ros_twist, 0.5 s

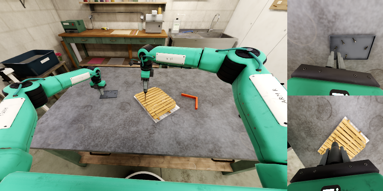R 649 17 203, 0 0 -100, 100 -7 0, 34. L 735 403 32, -5 0 -100, -3 -100 0, 9. Base. Camera 139 6 597, 72 4 -69, 5 -100 0

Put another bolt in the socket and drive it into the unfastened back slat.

right_twist: {linear: {x: -0.001, y: 0.000, z: -0.009}, angular: {x: 0.00, y: 0.00, z: 0.00}}
right_gripper: {position: 0.025}
left_twist: {linear: {x: 0.026, y: -0.003, z: -0.007}, angular: {x: -0.02, y: -0.05, z: -0.48}}
left_gripper: {position: 0.010}
cmd_vel: {linear: {x: 0.000, y: 0.000}, angular: {z: 0.000}}
